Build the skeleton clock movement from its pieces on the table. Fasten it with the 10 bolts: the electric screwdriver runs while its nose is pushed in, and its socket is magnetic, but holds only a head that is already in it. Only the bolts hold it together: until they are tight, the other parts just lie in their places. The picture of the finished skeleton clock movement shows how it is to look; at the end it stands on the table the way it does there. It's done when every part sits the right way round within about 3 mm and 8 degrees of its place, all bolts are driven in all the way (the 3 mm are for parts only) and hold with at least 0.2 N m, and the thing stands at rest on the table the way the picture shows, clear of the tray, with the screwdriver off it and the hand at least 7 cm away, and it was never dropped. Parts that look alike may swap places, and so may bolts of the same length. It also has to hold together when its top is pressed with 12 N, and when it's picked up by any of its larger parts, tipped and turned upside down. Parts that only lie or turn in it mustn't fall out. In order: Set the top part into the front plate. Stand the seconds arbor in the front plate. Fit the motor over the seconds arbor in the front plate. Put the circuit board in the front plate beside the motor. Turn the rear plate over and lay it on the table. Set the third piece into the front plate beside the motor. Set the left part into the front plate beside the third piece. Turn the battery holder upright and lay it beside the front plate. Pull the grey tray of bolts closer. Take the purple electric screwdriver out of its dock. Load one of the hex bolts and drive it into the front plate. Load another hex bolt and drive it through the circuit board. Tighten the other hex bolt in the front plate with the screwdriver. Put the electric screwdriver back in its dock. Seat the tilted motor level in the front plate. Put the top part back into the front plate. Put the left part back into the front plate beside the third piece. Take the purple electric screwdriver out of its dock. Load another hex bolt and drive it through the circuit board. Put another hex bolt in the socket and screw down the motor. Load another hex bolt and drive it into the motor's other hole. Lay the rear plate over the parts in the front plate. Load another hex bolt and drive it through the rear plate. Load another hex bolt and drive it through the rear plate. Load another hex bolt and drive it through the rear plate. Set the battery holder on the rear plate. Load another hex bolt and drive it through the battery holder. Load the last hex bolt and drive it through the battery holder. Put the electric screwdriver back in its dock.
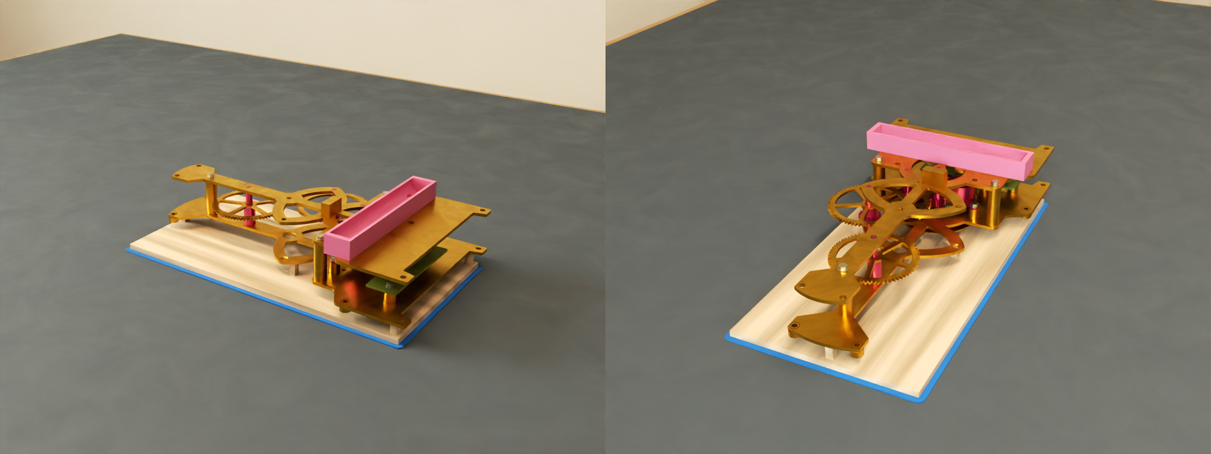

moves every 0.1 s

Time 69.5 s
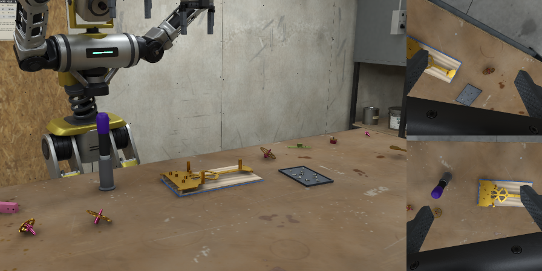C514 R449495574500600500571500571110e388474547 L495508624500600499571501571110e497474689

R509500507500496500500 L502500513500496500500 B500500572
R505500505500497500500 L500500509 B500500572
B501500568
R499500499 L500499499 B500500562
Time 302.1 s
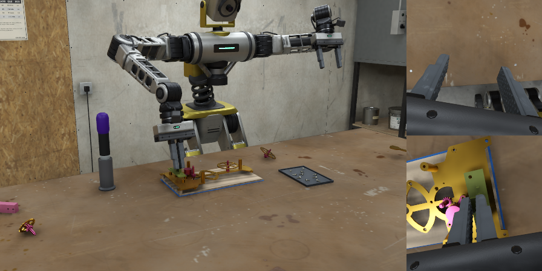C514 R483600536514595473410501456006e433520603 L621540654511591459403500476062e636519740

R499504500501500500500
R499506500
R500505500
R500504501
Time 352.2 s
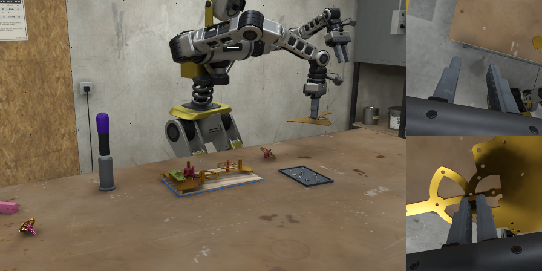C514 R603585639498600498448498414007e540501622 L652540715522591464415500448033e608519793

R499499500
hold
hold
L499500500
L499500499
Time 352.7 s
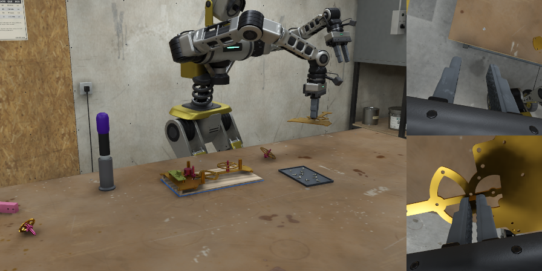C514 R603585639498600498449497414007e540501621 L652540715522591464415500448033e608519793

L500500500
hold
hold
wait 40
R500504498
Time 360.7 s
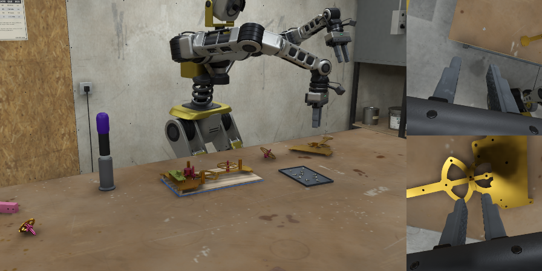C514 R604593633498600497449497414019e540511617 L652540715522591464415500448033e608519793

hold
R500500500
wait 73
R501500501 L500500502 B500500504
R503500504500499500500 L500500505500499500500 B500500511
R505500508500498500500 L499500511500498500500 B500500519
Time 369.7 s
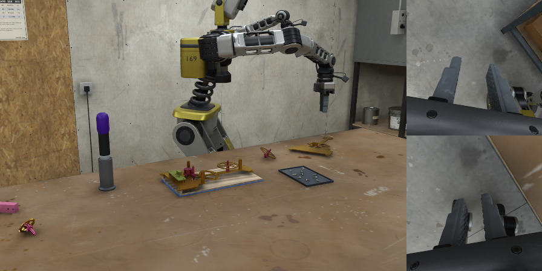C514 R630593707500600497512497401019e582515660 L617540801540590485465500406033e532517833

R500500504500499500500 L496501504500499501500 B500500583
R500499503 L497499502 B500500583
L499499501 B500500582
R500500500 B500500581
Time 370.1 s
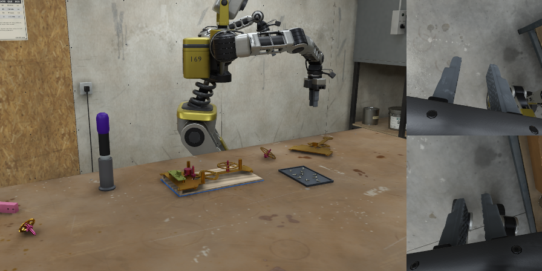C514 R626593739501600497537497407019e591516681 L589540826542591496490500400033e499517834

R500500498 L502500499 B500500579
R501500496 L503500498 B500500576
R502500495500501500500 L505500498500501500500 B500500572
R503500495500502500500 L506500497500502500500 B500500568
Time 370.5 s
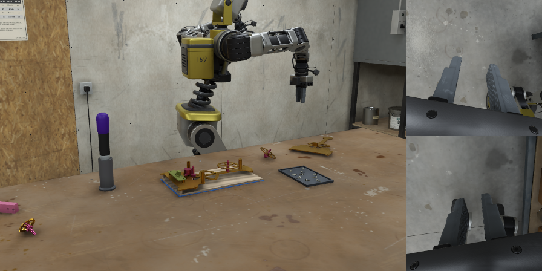C514 R617593761501600497555497417019e596516700 L564540840542591504511500401033e471517829

R504500494 L508500496500502500500 B500500563
R505500492500502499500 L510500496500502500500 B500500558
R505500491500503500500 L511500497500502500500 B500500552
R506500492500503500500 L512500497500502500500 B500500545
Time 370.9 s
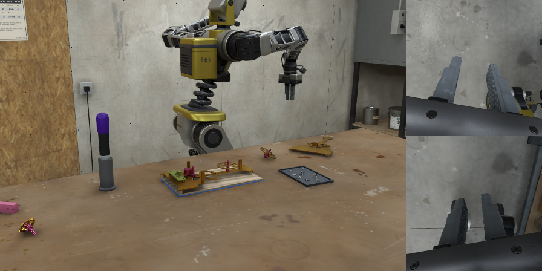C514 R606593779502600497569496427019e598514713 L540540847541590511527500404033e453517823

R507500491500503500500 L514500497500503500500 B500500538
R508500489500503500500 L516500496500503500500 B500500531
R508500489500503500500 L516500497500503500500 B500500523
R509500489500503500500 L516500497500503500500e515505510 B500500515
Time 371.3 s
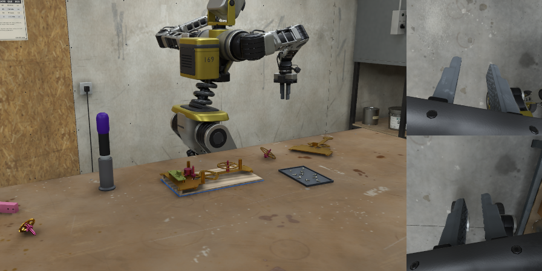C514 R602593784502600497572496431019e600513718 L533540849540591513532500405033e447517821

R510500488500503500500 L517500497500504500500 B500500507
R509500488500503501500 L517500496500504500500
R507499490500503500500 L515499497501503500500
R505500494500502500500 L509500498
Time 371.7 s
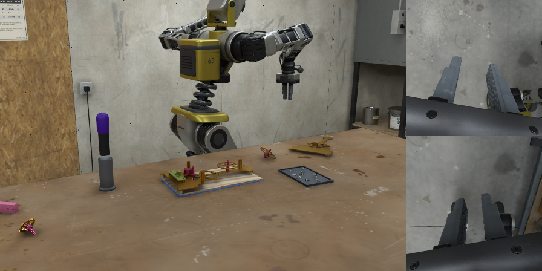C514 R605593781502600497570497429019e604512715 L538540848541591512529500404033e452519825

R502500497500501500500 L504500499500501500500
L502500500
L501500500
hold
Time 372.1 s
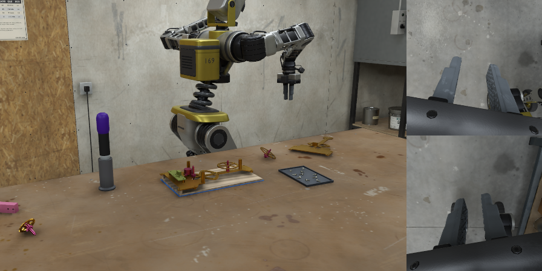C514 R606593780502600497569497428019e604511714 L540540847541591512528500404033e453519825

hold
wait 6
B498500500
B492500501
B484500501
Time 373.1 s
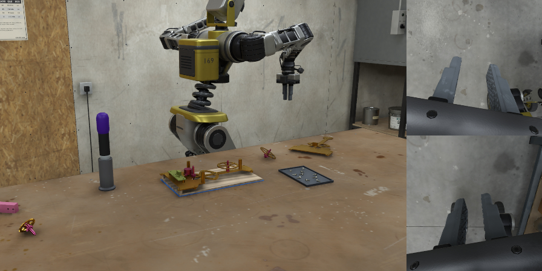C514 R604593779502600497569497428019e603511713 L538540847541591512528500404033e452519825

R499499500 L498499500 B475500502
R499499501 L498499500 B467500502
L497500500 B459500503
B452500503
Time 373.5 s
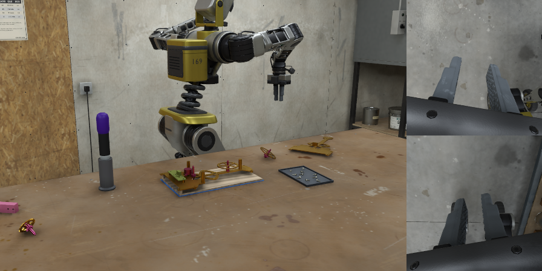C514 R590593772502600497570497429019e591511707 L523540839541591512529500404033e439519817

R498500500 L498500499500499500500 B446500504
R498500501500499500500 B441500504
L498499500 B437499505
B434499505
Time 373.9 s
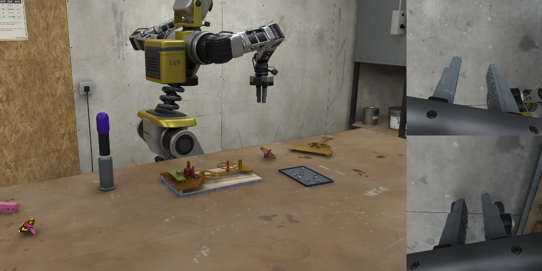C514 R566593760502600497572497430019e569512696 L498540825540591513531500405033e415519803

L499499500 B432500505
R500500501 B430500505
B430500505
B431500505
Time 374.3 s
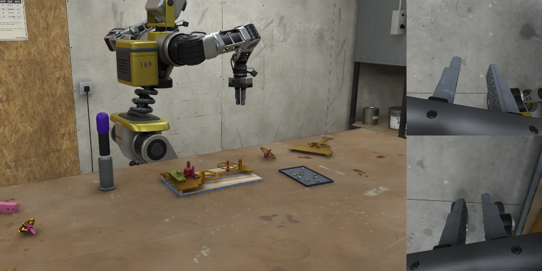C514 R539593745502600497573497431019e543512681 L470540809540591514532500405033e388519785

B433500505
R500500500 B436499505
B439499504
R501500499 L501500500 B444500504
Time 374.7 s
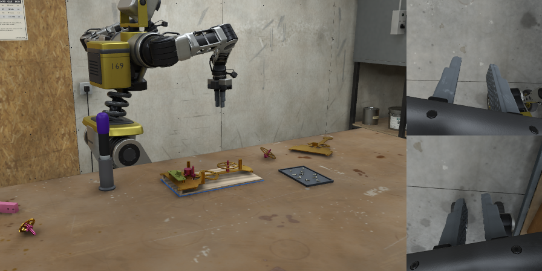C514 R518593733502600497573497432019e520512667 L448540796540591514533500406033e363519769

B450500504
L501501501 B457500503
L502501500 B465500502
R502500499500501500500 L503501500 B473500502
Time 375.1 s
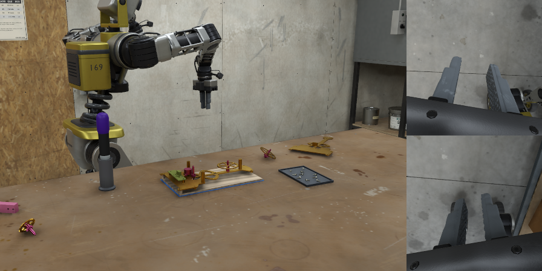C514 R500593722502600497574497433019e504512657 L429540785540590515534500406033e346519758

L503501500500501500500 B480500502
B488500501
R501501499 L502500500 B496500499
R503501498 L504500500 B500500494
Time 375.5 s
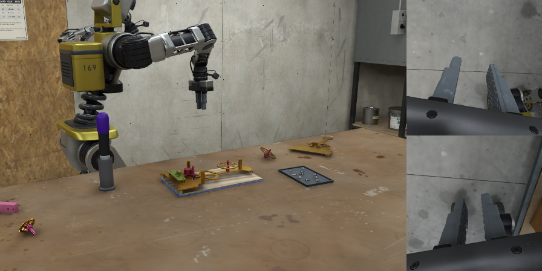C514 R497593719502600497574496432019e499511653 L427540782540590514534500406033e341519755

R505501495500501500500 L508500500500501500500 B501500487
R506500492500503500500 L512500498500503500500 B500500480
R507500490500503500500 L515500497500503500500 B500500472
R508500489500503500500 L516500496500503500500 B500500465
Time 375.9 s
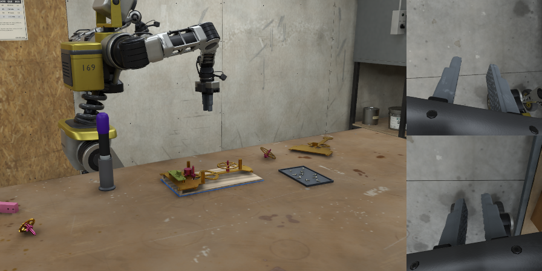C514 R503593711502600497567496426019e502510645 L439540780541590511525500403033e352520761

R508500489500503500500 L516500495500503500500 B500500458
R507500489500503500500 L515500495500503500500 B499500452
R506500489500503500500 L514500495500503500500 B499500446
R506500488500503500500 L513500494500503500500 B500500440
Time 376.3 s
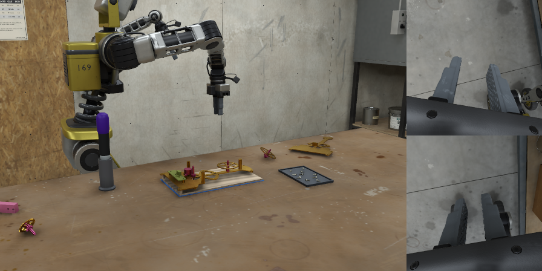C514 R516593687502600497550496413019e504509627 L468540769543590501504500400033e376521769

R505500489500503500500 L513500494500503500500 B500500435
R504500490500503500500 L512500494500503500500 B500500430
R502500491500502500500 L509499493 B500500426
R502500492500502500500 L507499494501502500500 B500500423
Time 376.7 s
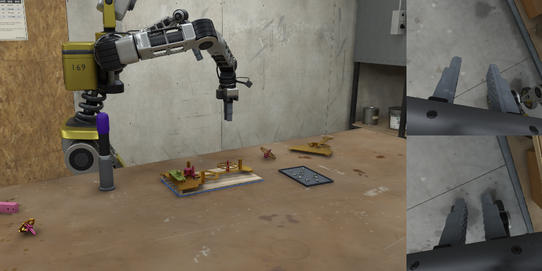C514 R524593658501600497526496404019e499508602 L499540749541591491479500402033e409522772

R501500493 L507500495 B500500421
R500499494500501500500 L505500495500501500500 B500500419
R500500495500501501500 L503500495 B500500417
R500500496 L502500497500501500500 B500500417
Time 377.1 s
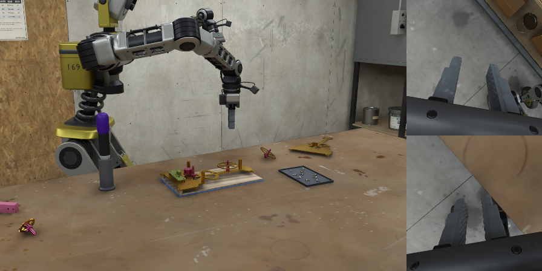C514 R525593625500600497500497400019e487507578 L524540720537591480454500411033e444522766

R500500498500501500500 L502500498 B500500417
B500500418
B500500419
R500500502 L499500502 B500500421
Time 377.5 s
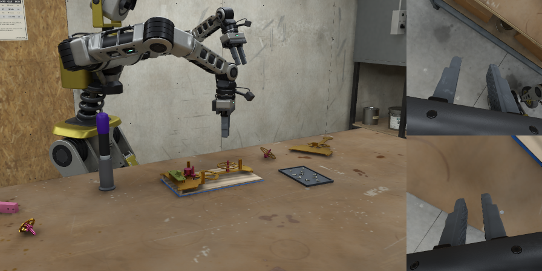C514 R517593596499600497475497403019e469507559 L540540688531591472433500426033e475522752

R501500503500499500500 L498500504 B500500424
R502500505 L498500505499499499500 B500500428
R502500506500498500500 L498500507499498500500 B500500432
R503500506 L498500509500498500500 B500500436
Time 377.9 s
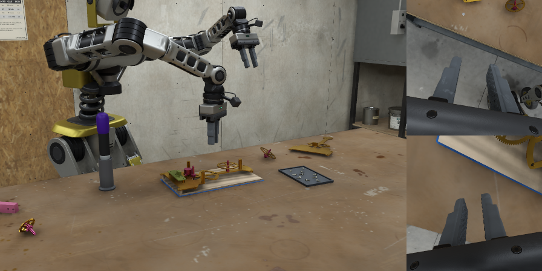C514 R506593575499600497456497410019e450508548 L547540660525591465419499441033e496522736

R504500506500498500500 L499500510500498500500 B500500441
R505500508500498500500 L499500511500498500500 B500500447
R506500509499497500500 L499500513500498500500 B500500454
R507500510499497500500 L499500514500497500500 B500500461
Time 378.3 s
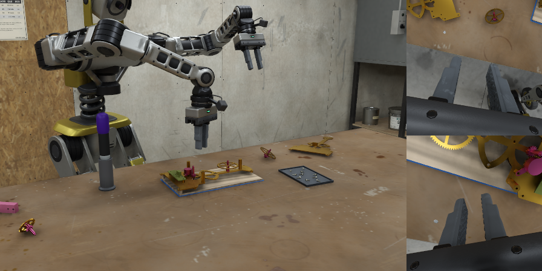C514 R497593563498600497446496416019e436508545 L548540643521590463413500451033e507521723

R508500510500497500500 L499500515500497500500 B500500467
R508500510500497500500 L500500515500497500500 B500500474
R509500510500497500500 L500500515500497500500 B500500482
R509500510500497500500 L500500517500497500500 B500500489
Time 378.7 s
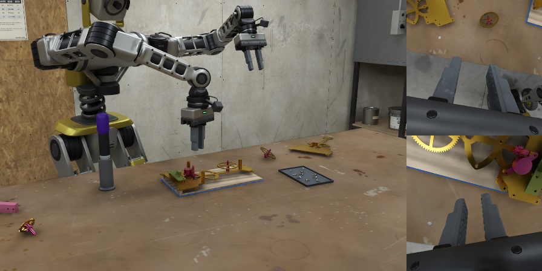C514 R496593561498600497444497417019e432510546 L548540639520591462412500453033e510520719

R509500511500497500500 L500500517500496500500
R509500510500497500500 L500500515500497500500
R507500508500498500500 L500500512500498500500
R504500504500499500500 L500500507
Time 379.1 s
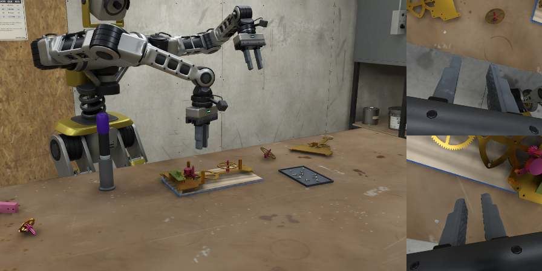C514 R499593564498600497447497416019e434512549 L548540645521590463414500450033e506519724

R501500502500499500500 L499500503500499500500
R500500500
L500500500
hold
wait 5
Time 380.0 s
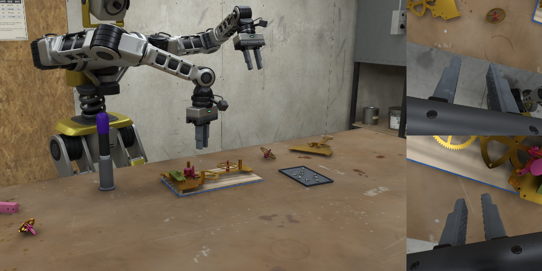C514 R499593565498600497447497415019e434512549 L548540645521590463414500449033e505519724

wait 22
R499496499500500500531
R495484496
R489476489500500499500
R478479479499500498500
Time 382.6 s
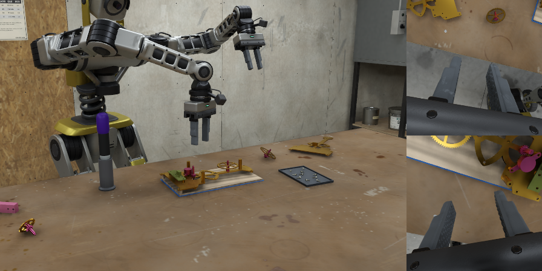C514 R496587562499600497447497415050e431507547 L548540645521590463414500449033e505519724

R468486470499499497500
R463489465499499497500
R463488464499500497500
R465488465498500498500
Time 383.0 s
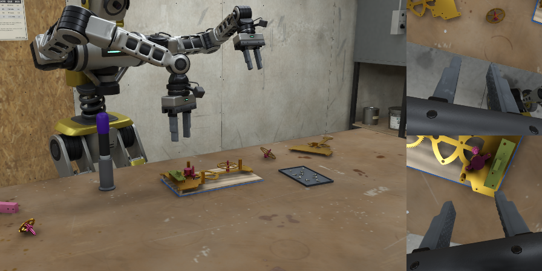C514 R482581548504600495448498415050e414499534 L548540645521590463414500449033e505519724

R465488466498499498500
R465488466499499498500e456489484
R464488465499500497500
R463488465499500497500
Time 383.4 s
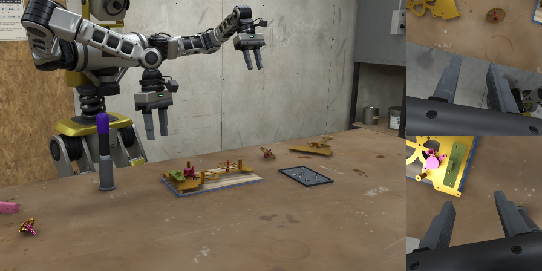C514 R466576533508599493448498414050e395495526 L548540645521590463414500449033e505519724

R463489465499499498500e450505487
R463490466499499498500
R463493466498500497500
R463498467498500497500e451518495
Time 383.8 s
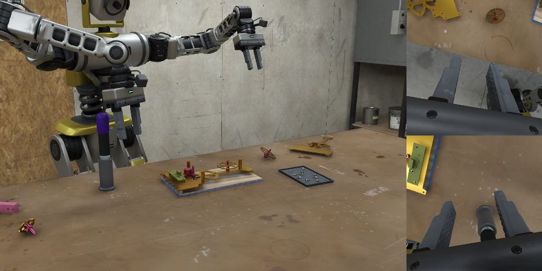C514 R452572520512599492449499414050e373497522 L548540645521590463414500449033e505519724

R462503467499500497500
R462508466499500498500
R463511466498499498500
R464512466498499497500e464523506
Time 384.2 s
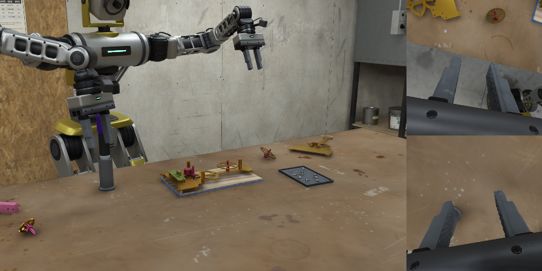C514 R434574503517598489450499414050e354506522 L548540645521590463414500449033e505519724

R463513465498500497500
R463513464498500497500
R464512465
R464512466499500497500
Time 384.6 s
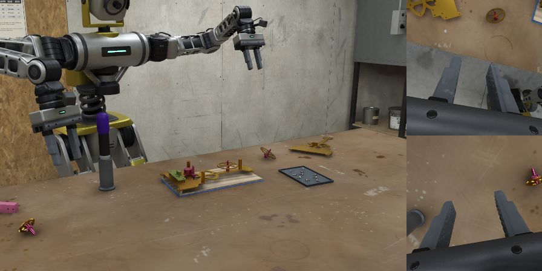C514 R418580488521597487450499413050e342515526 L548540645521590463414500449033e505519724

R465513466498499497500
R465512466498499497500
R468510467499500497500
R472510471499500498500
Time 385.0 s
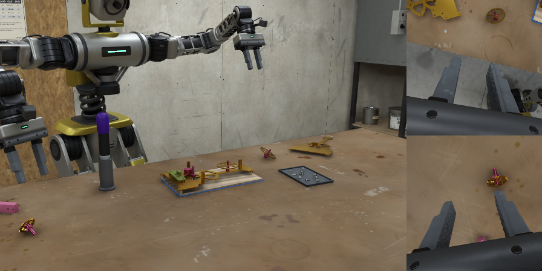C514 R403585473526595486451501413050e336519529 L548540645521590463414500449033e505519724

R480511477498500499500
R490513486499500499500
R498512494
R501507498
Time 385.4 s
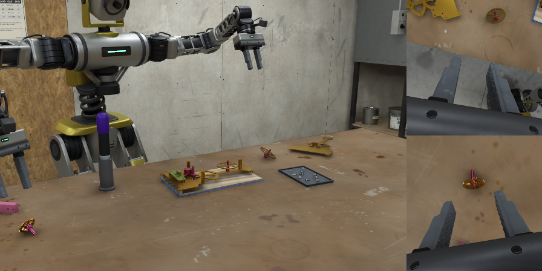C514 R397590466528595485451500413050e337520528 L548540645521590463414500449033e505519724

hold
hold
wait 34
R500501500
R503512498
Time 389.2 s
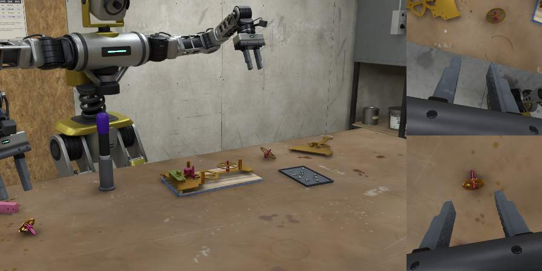C514 R397591466528595485451500413050e337520528 L548540645521590463414500449033e505519724

R506524496500501500500
R507528497500502500500
R506525499500502500500
R504519500499502500500
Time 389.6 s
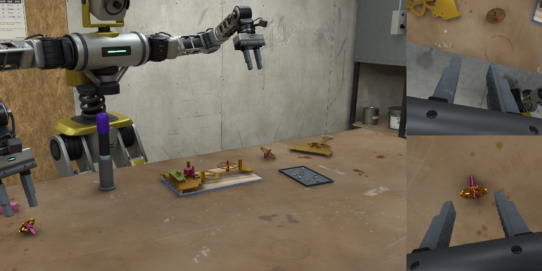C514 R400601465528595484449500414050e342522525 L548540645521590463414500449033e505519724

R502514499
R501507499
R501502499
hold
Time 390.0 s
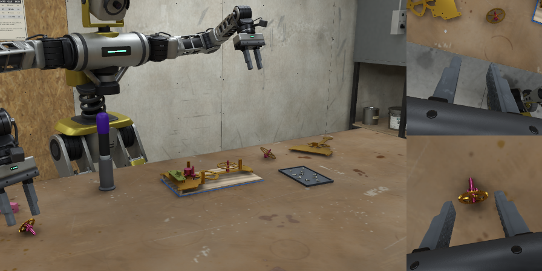C514 R401605465527595483448500414050e344523524 L548540645521590463414500449033e505519724

hold
hold
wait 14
R501504500
R503509499
